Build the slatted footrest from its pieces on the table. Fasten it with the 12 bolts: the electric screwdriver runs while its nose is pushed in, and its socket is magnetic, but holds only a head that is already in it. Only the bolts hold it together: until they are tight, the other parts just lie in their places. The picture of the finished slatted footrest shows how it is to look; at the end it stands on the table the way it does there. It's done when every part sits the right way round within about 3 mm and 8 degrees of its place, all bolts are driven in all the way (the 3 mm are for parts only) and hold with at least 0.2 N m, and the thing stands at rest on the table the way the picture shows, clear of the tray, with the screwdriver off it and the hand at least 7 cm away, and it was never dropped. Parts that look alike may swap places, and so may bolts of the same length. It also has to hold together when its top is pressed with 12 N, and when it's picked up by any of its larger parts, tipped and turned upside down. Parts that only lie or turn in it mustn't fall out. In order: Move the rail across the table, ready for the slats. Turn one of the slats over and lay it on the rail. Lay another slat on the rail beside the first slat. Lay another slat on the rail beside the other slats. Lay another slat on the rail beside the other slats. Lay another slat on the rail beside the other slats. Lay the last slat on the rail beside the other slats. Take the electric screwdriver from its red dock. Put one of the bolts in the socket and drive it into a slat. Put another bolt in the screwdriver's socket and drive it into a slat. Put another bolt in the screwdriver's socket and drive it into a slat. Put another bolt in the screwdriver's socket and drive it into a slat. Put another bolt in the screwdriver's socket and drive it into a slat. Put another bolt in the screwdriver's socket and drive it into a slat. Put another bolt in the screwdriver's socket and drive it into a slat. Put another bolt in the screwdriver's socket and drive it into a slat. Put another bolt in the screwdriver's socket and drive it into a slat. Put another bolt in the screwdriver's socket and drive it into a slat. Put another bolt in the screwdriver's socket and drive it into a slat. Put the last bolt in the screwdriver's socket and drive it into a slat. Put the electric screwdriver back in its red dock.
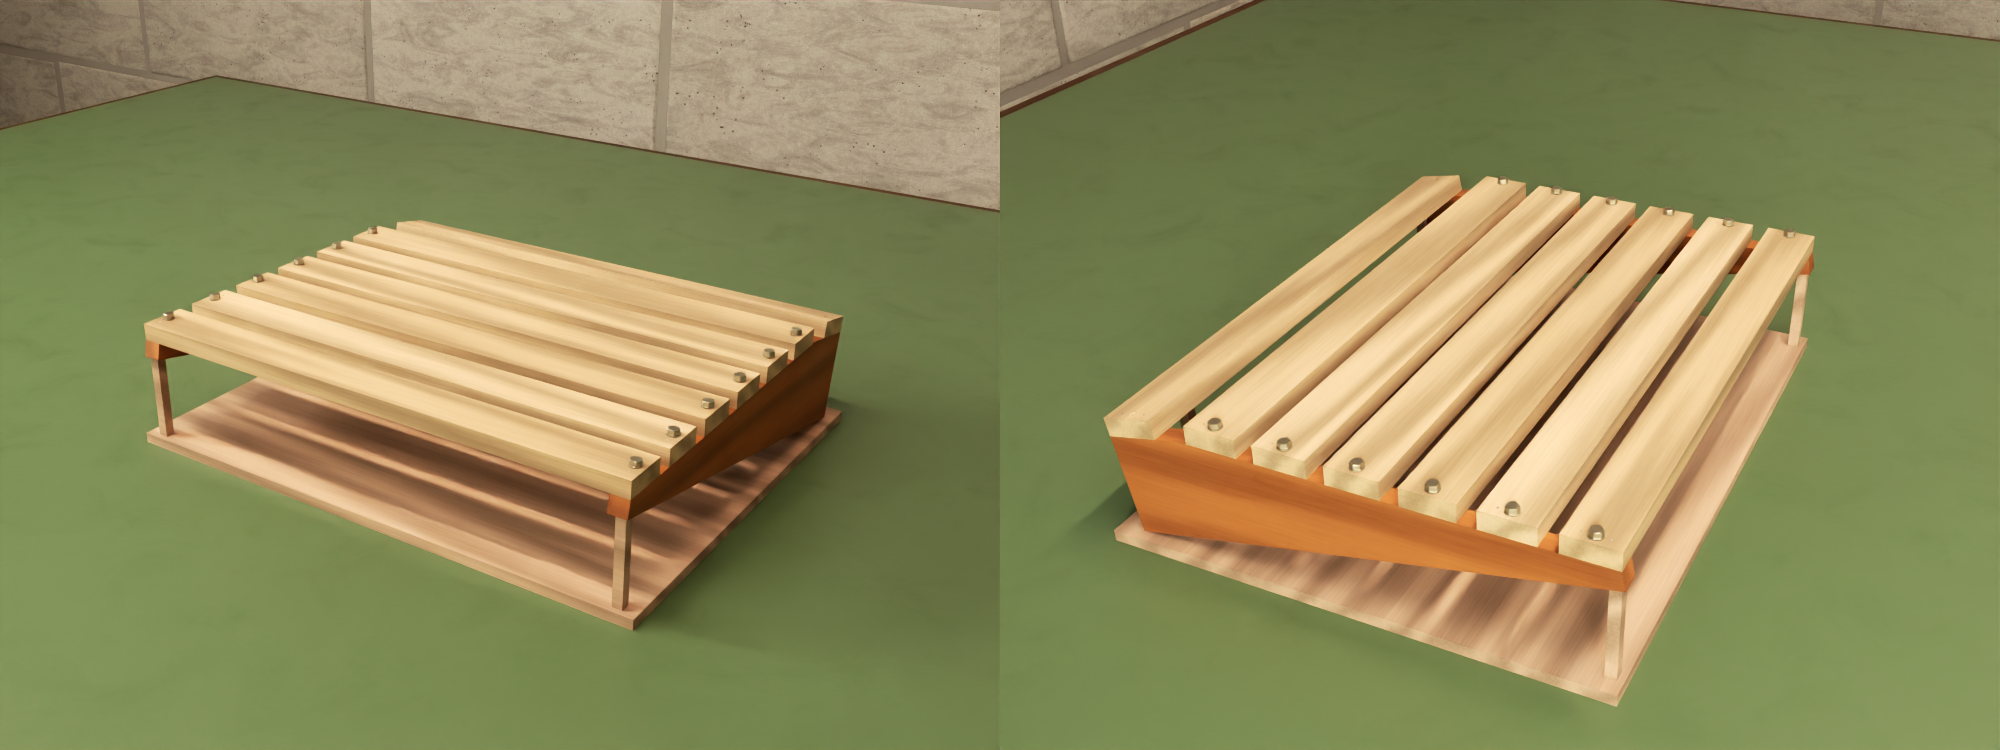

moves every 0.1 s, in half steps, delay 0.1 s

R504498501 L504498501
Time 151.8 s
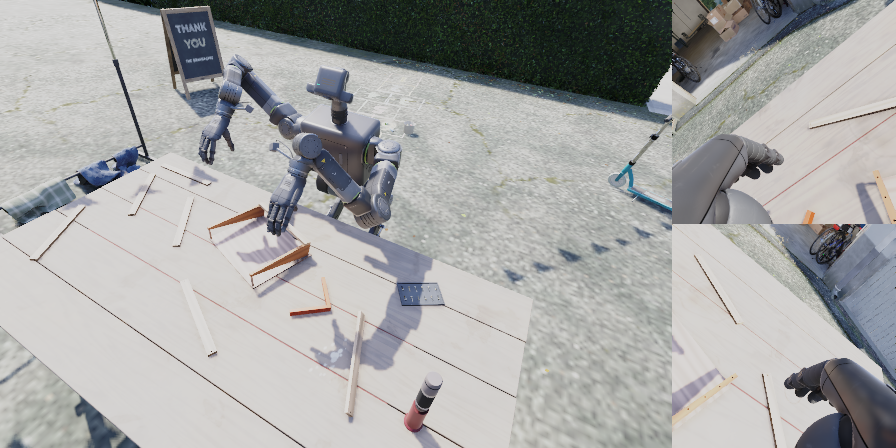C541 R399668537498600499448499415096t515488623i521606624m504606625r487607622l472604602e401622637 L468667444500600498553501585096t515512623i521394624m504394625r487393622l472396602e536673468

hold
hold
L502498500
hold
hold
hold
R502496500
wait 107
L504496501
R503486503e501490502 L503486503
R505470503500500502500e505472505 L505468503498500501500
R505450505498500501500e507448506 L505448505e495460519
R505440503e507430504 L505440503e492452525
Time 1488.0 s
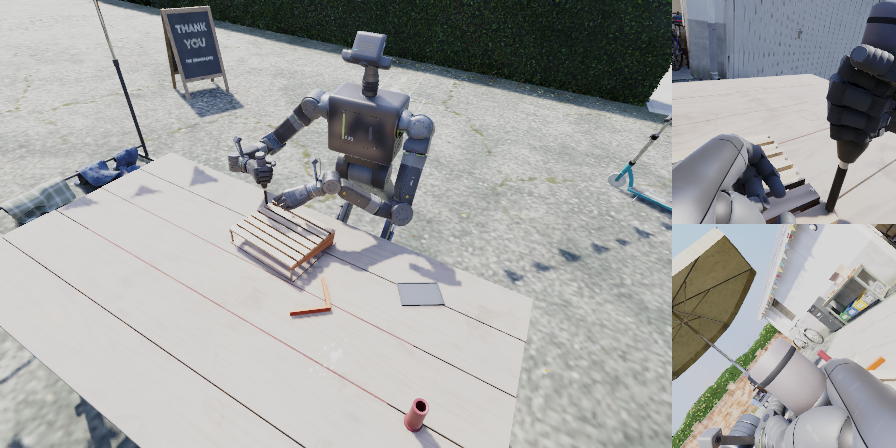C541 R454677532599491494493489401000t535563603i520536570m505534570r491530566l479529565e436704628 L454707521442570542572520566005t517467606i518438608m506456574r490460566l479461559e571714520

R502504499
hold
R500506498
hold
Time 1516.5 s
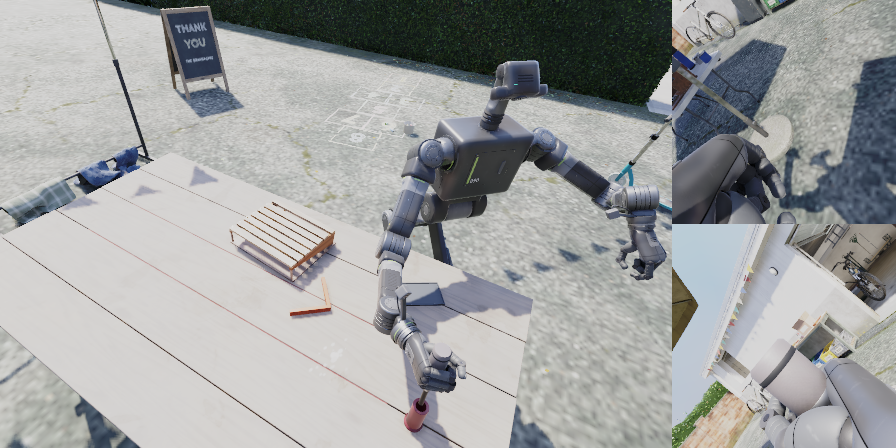C541 R572667330589492456455490411000t535563603i520536570m506535570r491530566l479529564e553693447 L723684419502600499477502597005t517467606i518438608m506456574r490460566l479461559e754673502

hold
hold
hold
R500496502m499509489r499512486
hold
hold
Rm500509489
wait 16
Ri502510487
Rm501509489
hold
hold
R503496503
R506500501m500509489
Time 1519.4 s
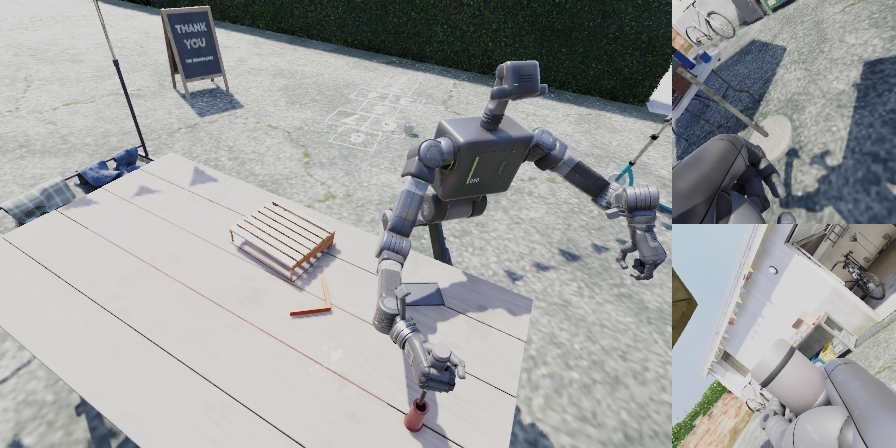C541 R572667329589492456455490411000t535563603i520536570m506535570r491530566l479529564e553693447 L723684419502600499477502597005t517467606i518438608m506456574r490460566l479461559e754673502

R508506502
R506514501
R506522501
R506532501m499509489
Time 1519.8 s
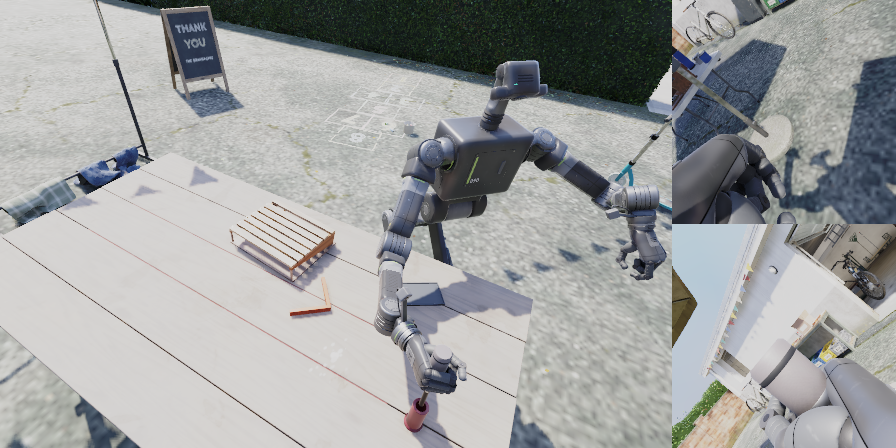C541 R573669329589492456455490411000t535563603i520536570m506535570r491530566l479529564e554693447 L723684419502600499477502597005t517467606i518438608m506456574r490460566l479461559e754673502

R504540501
R501542502
R501542502
R501544502
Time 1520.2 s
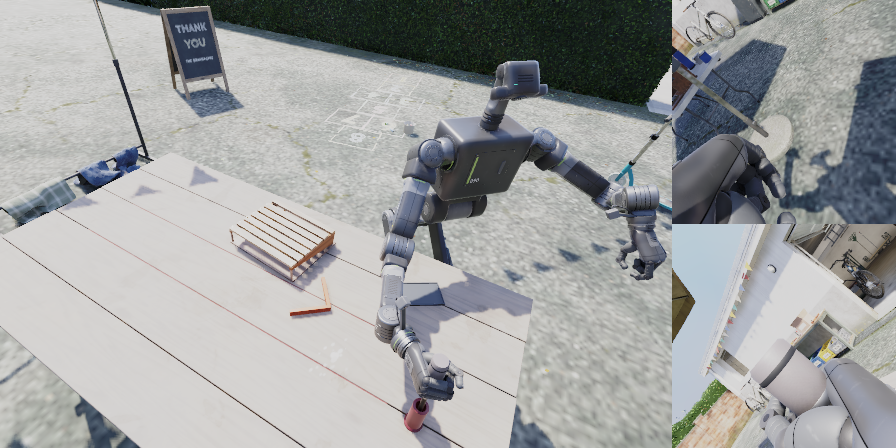C541 R573677329589492456455490411000t535563603i520536570m505535570r491530566l479529564e557695447 L723684419502600499477502597005t517467606i518438608m506456574r490460566l479461559e754673502

R501540502
R501534502i501510486
R501526502
R500516502
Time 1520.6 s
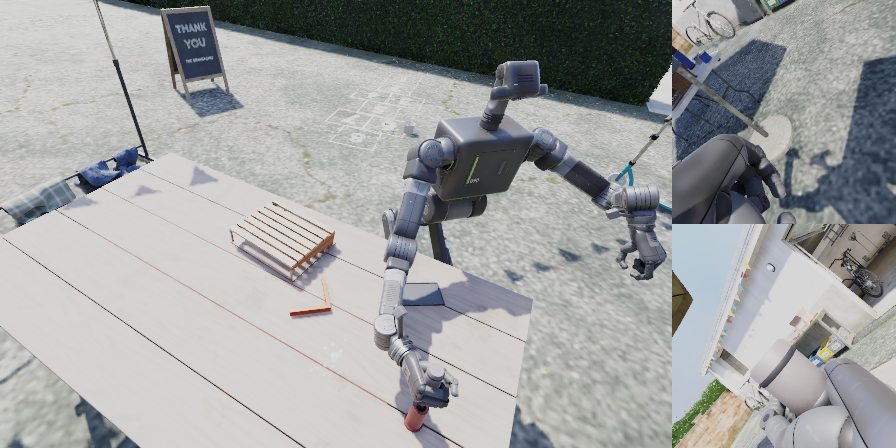C541 R574687329589492456455490411000t535563603i520536570m505535570r491530566l479529564e560696447 L723684419502600499477502597005t517467606i518438608m506456574r490460566l479461559e754673502

R501508502
R501500502
hold
Rm500509488
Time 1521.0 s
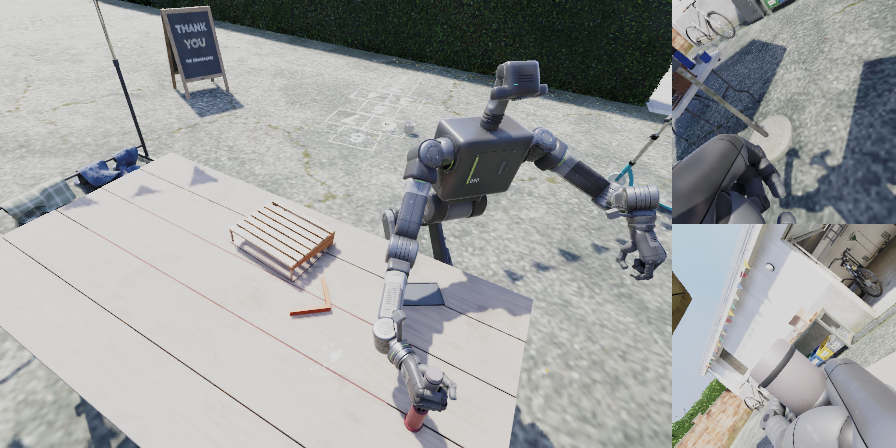C541 R574689329590492456456490411000t535563603i520536570m505535570r491530566l479529564e561696447 L723684419502600499477502597005t517467606i518438608m506456574r490460566l479461559e754673502

hold
Re516500496
hold
R501498502
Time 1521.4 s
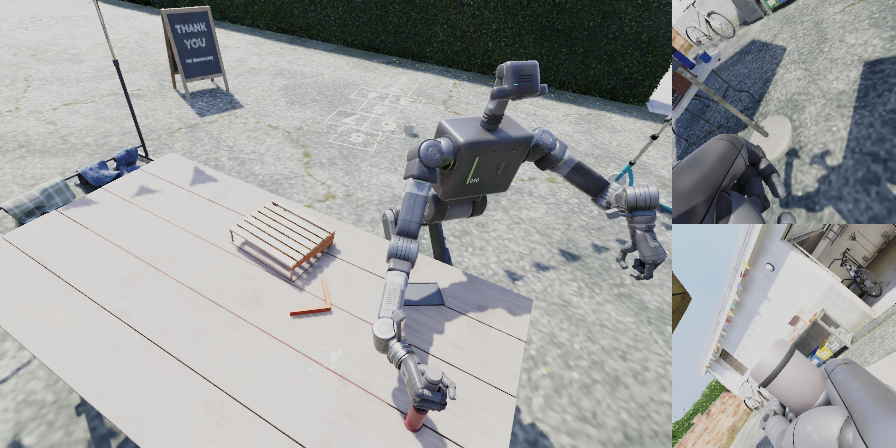C541 R574689329589492456455490411000t535563603i520536570m505534570r491530566l479529564e563696446 L723684419502600499477502597005t517467606i518438608m506456574r490460566l479461559e754673502

R501500502
R501504504
R501506504
R501508502
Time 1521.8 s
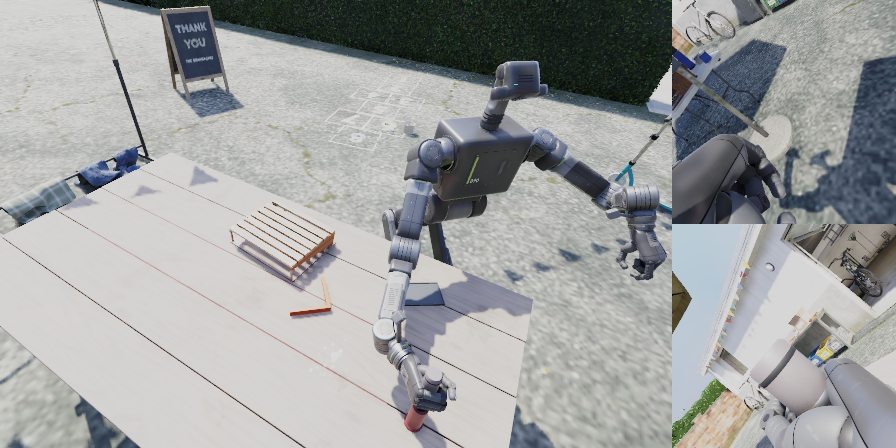C541 R574691329590492456456490411000t535563603i520536570m505534570r491530566l479529564e563696446 L723684419502600499477502597005t517467606i518438608m506456574r490460566l479461559e754673502

R501506502
R501506502m500509489
R500506502
R500508502
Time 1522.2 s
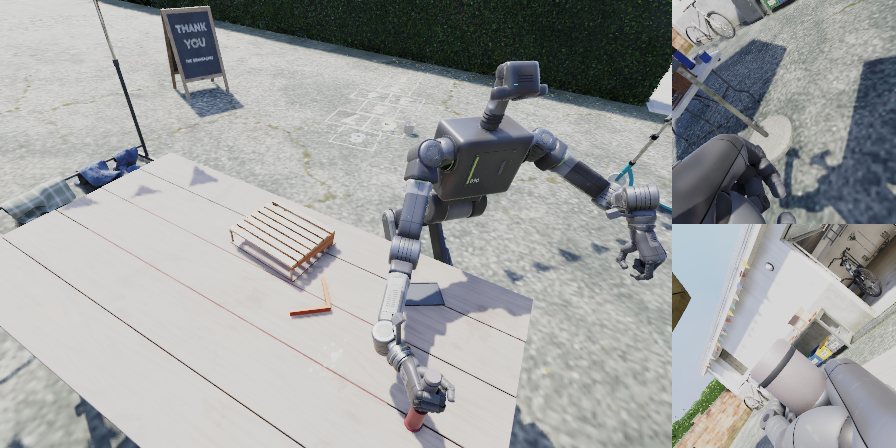C541 R574693329590492456455490411000t535563603i520536570m505534570r491530566l479529564e563696446 L723684419502600499477502597005t517467606i518438608m506456574r490460566l479461559e754673502

R501506502
R502510500
R500510500
R498508500
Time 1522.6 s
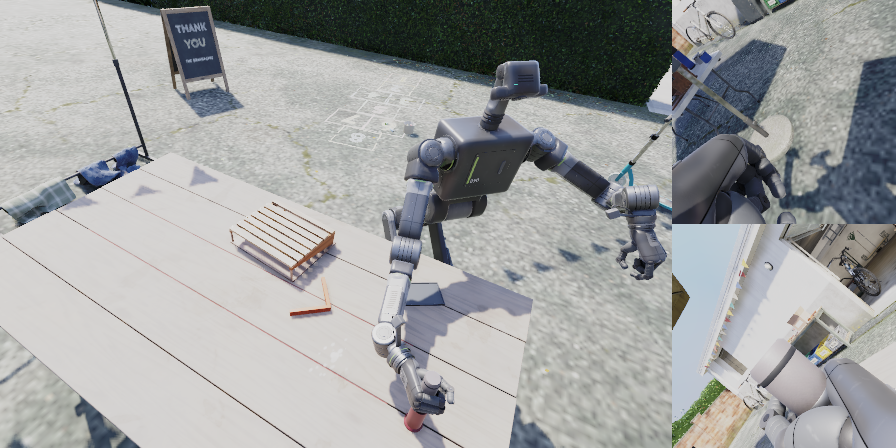C541 R574695329589492456455490411000t535563603i520536570m506534570r491530566l479529564e564695445 L723684419502600499477502597005t517467606i518438608m506456574r490460566l479461559e754673502

R500496502
hold
hold
hold
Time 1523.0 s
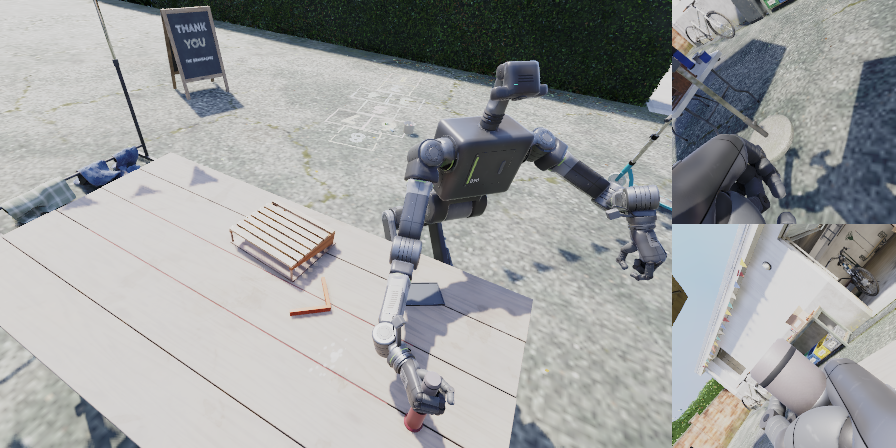C541 R574695329589492455455491411000t535563603i520536570m506534570r491530566l479529564e564696446 L723684419502600499477502597005t517467606i518438608m506456574r490460566l479461559e754673502

hold
hold
R498496501498500500500i501505495m500503496r499507493l499506492
Rt499496505i500500509m500502501r499506495
